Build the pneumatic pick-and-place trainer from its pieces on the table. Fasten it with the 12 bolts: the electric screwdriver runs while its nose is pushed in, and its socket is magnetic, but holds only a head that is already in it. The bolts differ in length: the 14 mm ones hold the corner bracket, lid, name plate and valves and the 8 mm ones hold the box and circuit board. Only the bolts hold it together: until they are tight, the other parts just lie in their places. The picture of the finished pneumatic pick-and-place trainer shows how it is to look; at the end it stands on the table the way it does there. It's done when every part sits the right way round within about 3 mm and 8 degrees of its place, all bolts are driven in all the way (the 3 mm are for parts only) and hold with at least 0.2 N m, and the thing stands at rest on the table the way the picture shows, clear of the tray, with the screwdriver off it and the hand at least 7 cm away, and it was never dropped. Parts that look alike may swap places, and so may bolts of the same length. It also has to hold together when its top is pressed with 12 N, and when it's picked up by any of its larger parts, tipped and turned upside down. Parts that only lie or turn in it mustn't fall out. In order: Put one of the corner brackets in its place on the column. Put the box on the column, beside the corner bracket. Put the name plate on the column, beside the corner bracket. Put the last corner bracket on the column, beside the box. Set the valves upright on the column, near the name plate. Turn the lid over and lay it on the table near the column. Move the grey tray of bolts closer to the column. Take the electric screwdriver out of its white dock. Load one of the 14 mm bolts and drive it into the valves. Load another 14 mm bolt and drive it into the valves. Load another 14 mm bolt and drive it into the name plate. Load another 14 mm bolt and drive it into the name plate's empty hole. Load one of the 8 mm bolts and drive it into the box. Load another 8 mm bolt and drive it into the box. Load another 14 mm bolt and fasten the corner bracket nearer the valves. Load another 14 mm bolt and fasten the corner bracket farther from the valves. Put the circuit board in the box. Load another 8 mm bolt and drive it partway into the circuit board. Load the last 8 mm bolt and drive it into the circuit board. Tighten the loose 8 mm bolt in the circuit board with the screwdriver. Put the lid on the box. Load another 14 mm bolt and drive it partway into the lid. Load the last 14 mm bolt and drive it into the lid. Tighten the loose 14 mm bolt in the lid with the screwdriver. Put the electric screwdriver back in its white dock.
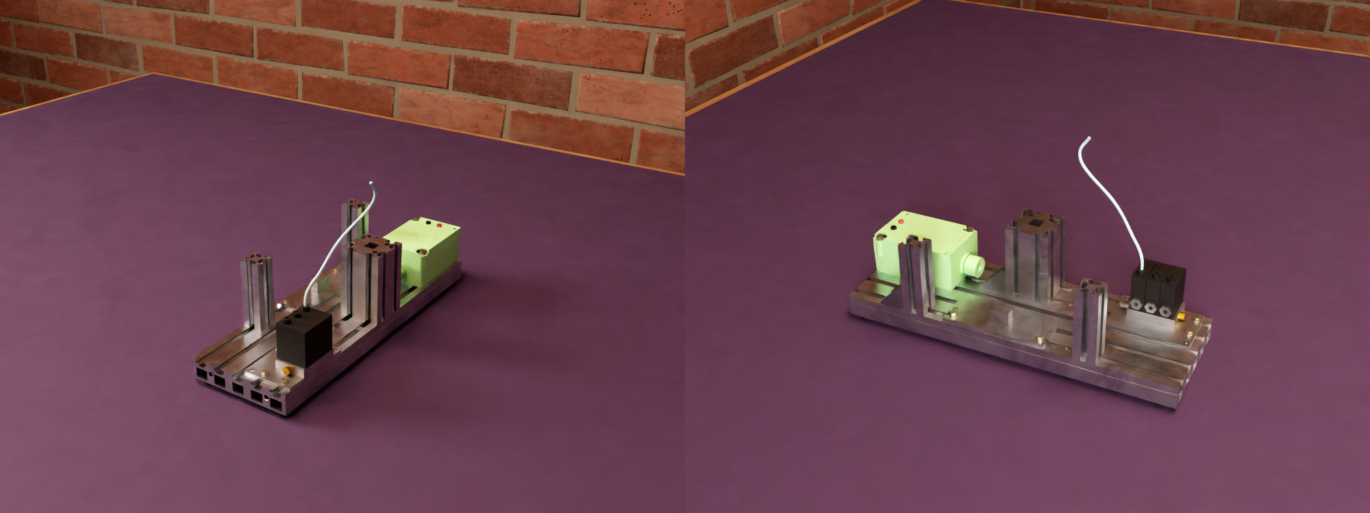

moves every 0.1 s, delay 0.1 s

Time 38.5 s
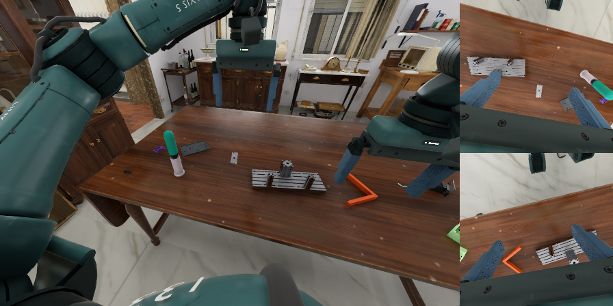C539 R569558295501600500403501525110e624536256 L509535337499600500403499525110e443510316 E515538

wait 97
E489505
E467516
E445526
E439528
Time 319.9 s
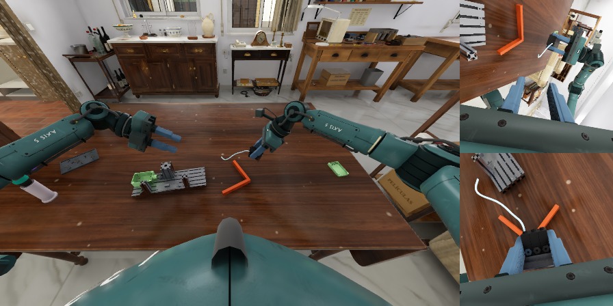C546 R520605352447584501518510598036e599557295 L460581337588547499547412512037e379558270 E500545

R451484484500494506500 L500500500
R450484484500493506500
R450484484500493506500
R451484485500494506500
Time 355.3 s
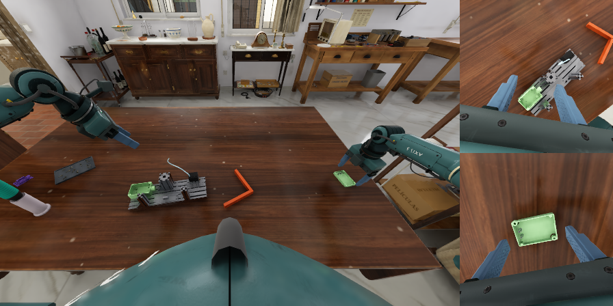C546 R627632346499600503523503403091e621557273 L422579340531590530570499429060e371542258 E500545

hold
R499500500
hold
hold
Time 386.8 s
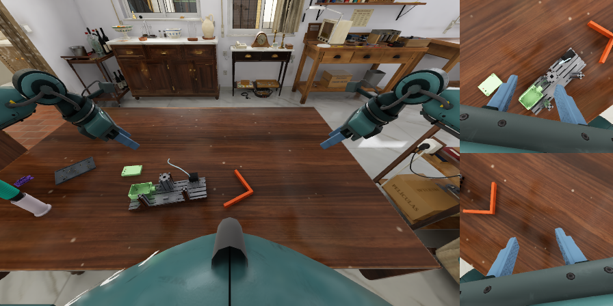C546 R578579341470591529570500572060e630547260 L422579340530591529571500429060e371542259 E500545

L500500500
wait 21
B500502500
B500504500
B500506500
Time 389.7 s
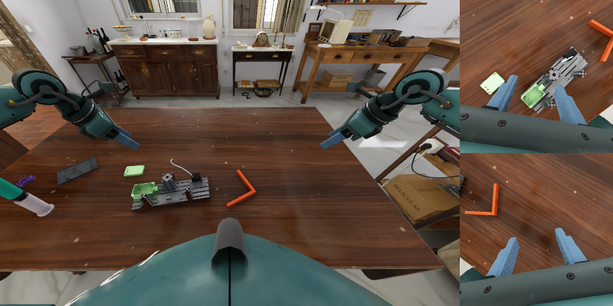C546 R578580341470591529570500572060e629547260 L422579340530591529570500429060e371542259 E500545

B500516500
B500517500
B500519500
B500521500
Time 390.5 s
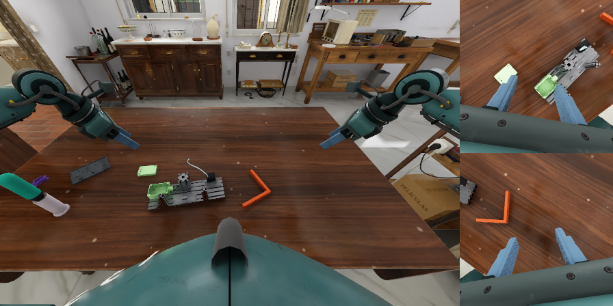C546 R578579341470591529570500572060e630547260 L422579340530591529570500429060e371542259 E500545

B500529500
B500530500
B500532500
B500533500
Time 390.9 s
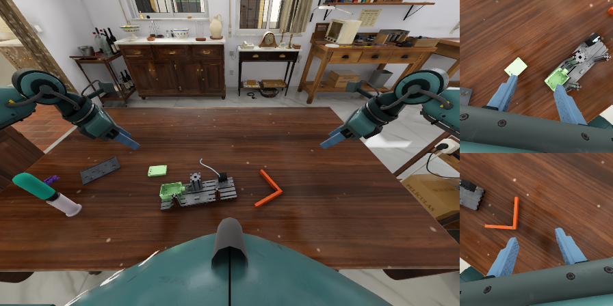C546 R578579341470591529570500572060e628547260 L422579340530591529570500429060e369542259 E500545

B500534500
B500535500
B500537500
B500538500
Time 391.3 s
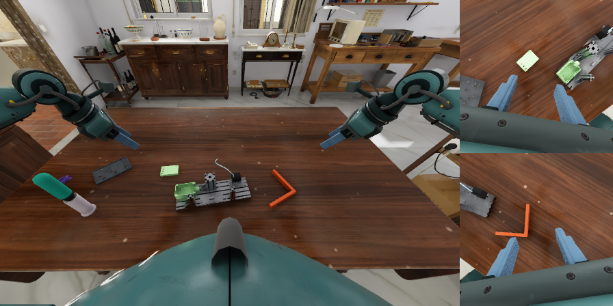C546 R578580341470591529570500572060e629547260 L422579340530591529570500429060e371542259 E500545

B500539500
B500539500
B500540500
B500540500
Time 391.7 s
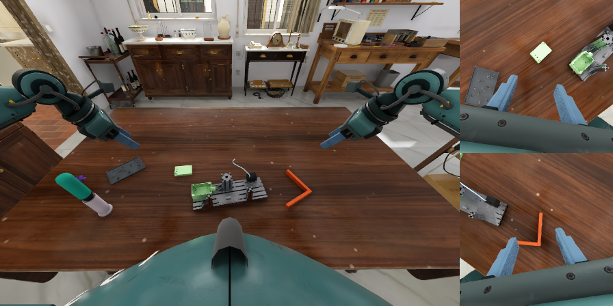C546 R578579341470591529570500572060e628547260 L422579340530591529570500429060e369542259 E500545

B500541500
B500541500
B500542500
B500542500
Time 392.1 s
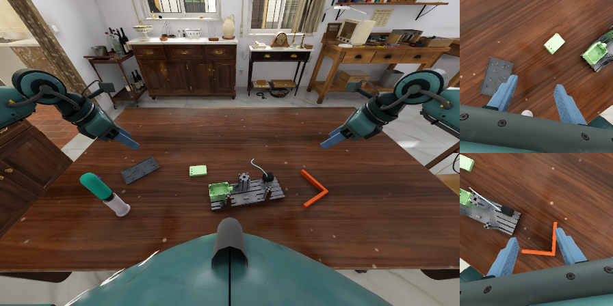C546 R578580341470591529570500572060e627547260 L422579340530591529570500429060e368542259 E500545

B500543500
B500542499
B500542499
B500542500
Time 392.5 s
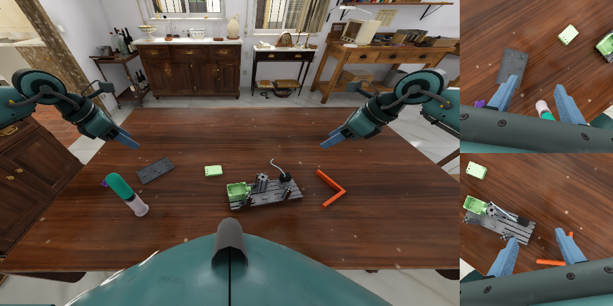C546 R578579341470591529570500572060e628547260 L422579340530591529570500429060e369542259 E500545

B500543500
B500542500
B500541500
B500540500
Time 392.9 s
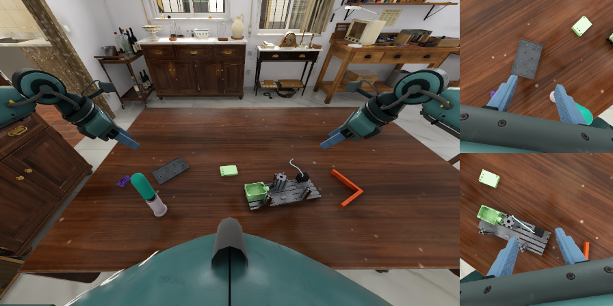C546 R578579341470591529570500572060e628547260 L422580340530591529570499429060e369542259 E500545

B500541500
B500540500
B500539500
B500537500
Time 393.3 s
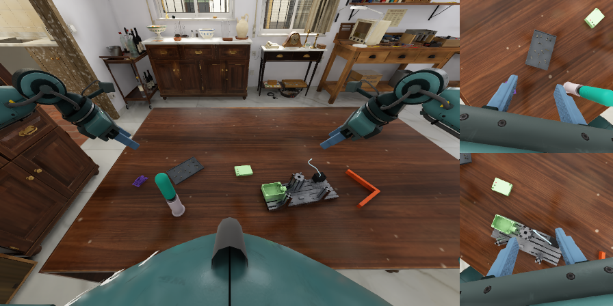C546 R578579341470591529570500572060e630547260 L422579340530591529570500429060e371542259 E500545

B500537500
B500536500
B500535500
B500534500
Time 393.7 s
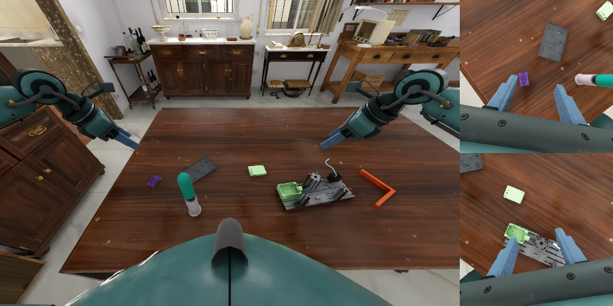C546 R578579341470591529570500572060e628547260 L422579340530591529570500429060e369542259 E500545

B500533500
B500531500
B500529500
B500529500
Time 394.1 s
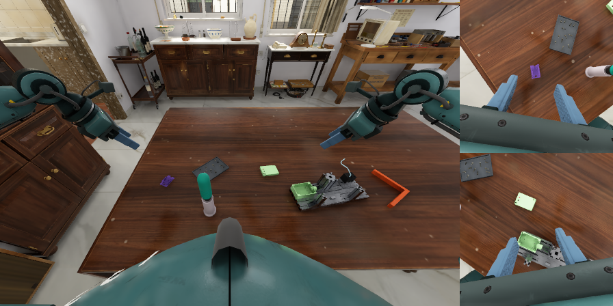C546 R578579341470591529570500572060e630547260 L422579340530591529570499429060e371542259 E500545

B500527500
B500525500
B500524500
B500522500
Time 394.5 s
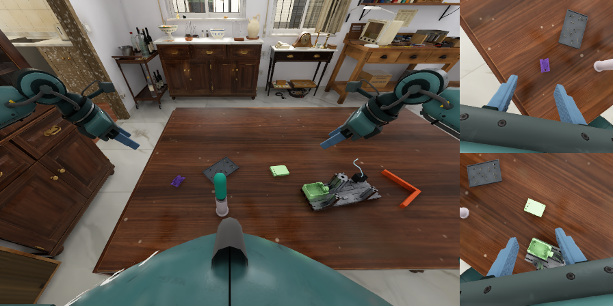C546 R578579341470591529570500572060e628547260 L422579340530591529570500429060e370542259 E500545

B500520500
B500518500
B500517500
B500515500
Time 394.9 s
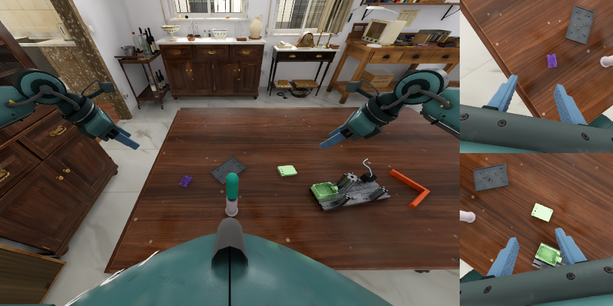C546 R578580341470591529570500572060e629547260 L422579340530591529570500429060e370542259 E500545

B500513500
B500511500
B500509500
B500507500
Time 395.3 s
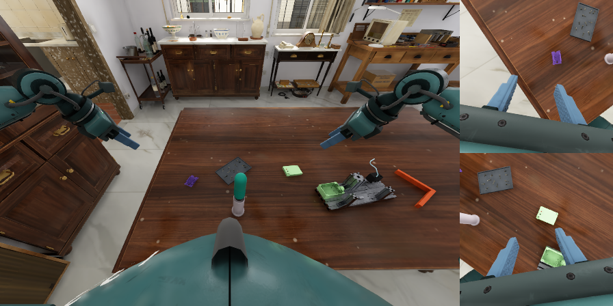C546 R578579341470591529570500572060e629547260 L422579340530591529570500429060e370542259 E500545

B500505500
B500503500
hold
hold
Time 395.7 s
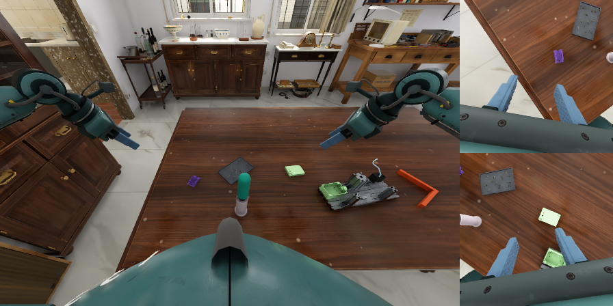C546 R578579341470591529570500572060e630547260 L422579340530591529570500429060e371542259 E500545

hold
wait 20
R500500500500500500505
R497502501500498499500
R493505502500496499508
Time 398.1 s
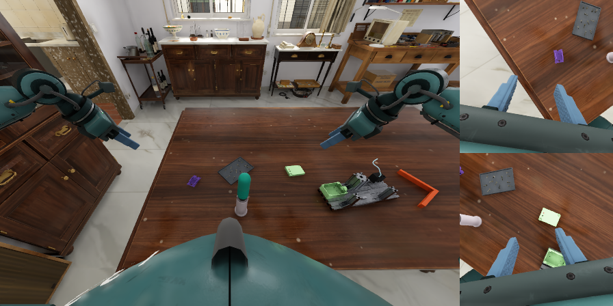C546 R578580341470591529569500572065e629547260 L422579340530591529570500429060e371542259 E500545

R485510504500492497500
R478516506500487496508
R470521508500483495500
R466525509500480493509
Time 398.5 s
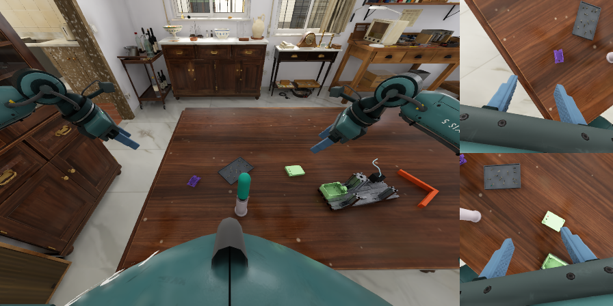C546 R569586343470592524556497583076e625551268 L422579340530591529570500429060e371542259 E500545

R462526509500478493500
R462526510500478493508
R462527510499478493500
R463527510500478492509
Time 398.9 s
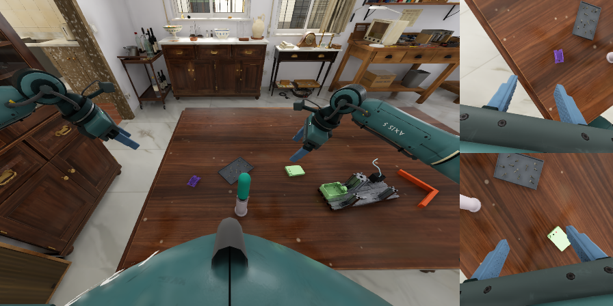C546 R553597347474596514526493596093e614557281 L422579340530591529570500429060e371542259 E500545

R463527510500478493500
R463527510500478493506
R463527511500478493500
R464526511500478493503
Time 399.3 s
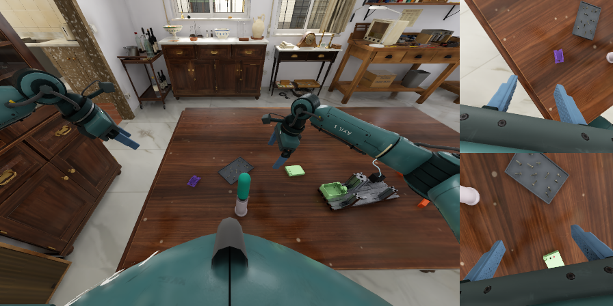C546 R540607351480598507497493600107e604560291 L422579340530591529570500429060e371542259 E500545

R464526511500478493500
R463527510501478493500
R463527510501478493500
R464526511500478493500
